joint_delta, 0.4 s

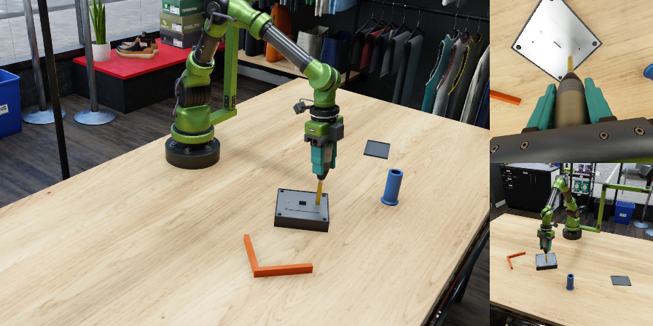R joints 23 25 25 95 -31 64 -5, 463 -32 152, 14 -1 -99, 11 99 0, 38. Camera 931 -1023 732, -51 72 -48, 80 60 5

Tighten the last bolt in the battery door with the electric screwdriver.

R500499500499500502498462
